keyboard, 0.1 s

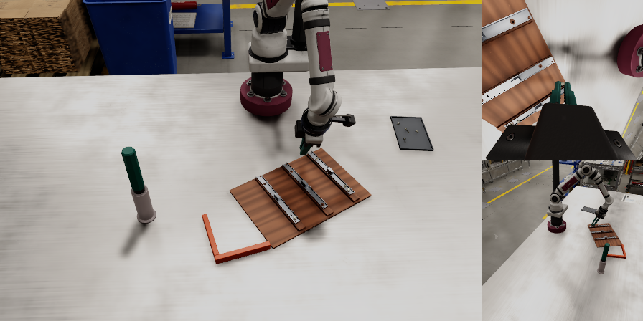R 166 765 783, -5 93 36, 1 -36 93, 6. Camera 1591, 0 72 70, 100 0 0

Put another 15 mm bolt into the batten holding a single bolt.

> a17 r4 s13 k3 e2 j4 x6
